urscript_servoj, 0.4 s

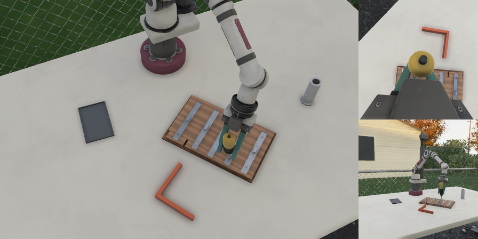R joints -7 42 83 -43 55 64, 524 -26 139, 24 -33 -91, -81 -58 0, 32. Camera 942 -367 1071, -51 23 -83, 42 91 0
servoj([-0.1139, 0.7264, 1.4454, -0.7551, 0.9608, 1.1230])
rq_move(152)

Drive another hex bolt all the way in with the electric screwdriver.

servoj([-0.2098, 0.6816, 1.5762, -0.9851, 0.9231, 1.4189])
rq_move(255)
